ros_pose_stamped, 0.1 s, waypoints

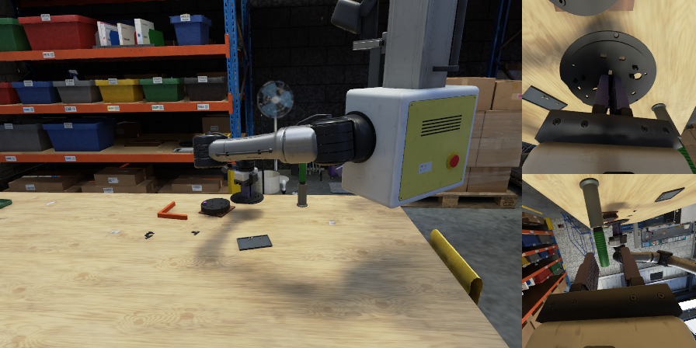R 433 -170 166, 38 82 -43, -91 42 0, 38. L 578 192 92, 0 0 -100, 38 -92 0, 7. Base. Camera -554 770 583, 83 -47 -31, -50 -86 -3
right_pose: {position: {x: 0.4335, y: -0.1697, z: 0.1660}, orientation: {x: -0.455, y: 0.711, z: 0.286, w: 0.453}}
right_gripper: {position: 0.0377}
left_pose: {position: {x: 0.5777, y: 0.1924, z: 0.0917}, orientation: {x: 0.981, y: 0.196, z: -0.002, w: 0.002}}
left_gripper: {position: 0.0068}
base: {forward: 0.0000, left: 0.0000, turn_left: 0.000}

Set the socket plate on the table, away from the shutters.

right_pose: {position: {x: 0.4337, y: -0.1693, z: 0.1662}, orientation: {x: -0.455, y: 0.713, z: 0.284, w: 0.452}}
left_pose: {position: {x: 0.5785, y: 0.1341, z: 0.0717}, orientation: {x: 0.982, y: 0.190, z: -0.003, w: 0.001}}
left_gripper: {position: 0.0000}
base: {forward: -0.0003, left: 0.0002, turn_left: 0.000}
